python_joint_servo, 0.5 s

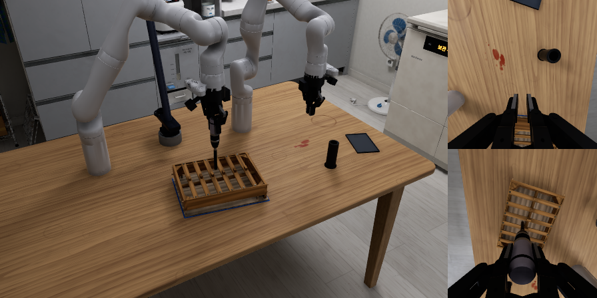R joints 76 35 62 77 -31 85 -103, 428 5 291, 1 1 -100, -100 -7 -1, 31. L joints -5 11 14 109 -3 60 -63, 400 430 231, 0 0 -100, 99 -12 0, 14. Camera 1466 -515 955, -74 39 -55, 48 88 -1
right.servo_j([1.331, 0.612, 1.085, 1.345, -0.540, 1.483, -1.790])
right.gripper.move(0.031)
left.servo_j([-0.091, 0.197, 0.238, 1.908, -0.053, 1.045, -1.101])
left.gripper.move(0.014)

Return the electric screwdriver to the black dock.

right.servo_j([1.358, 0.627, 1.094, 1.323, -0.552, 1.499, -1.876])
right.gripper.move(0.021)
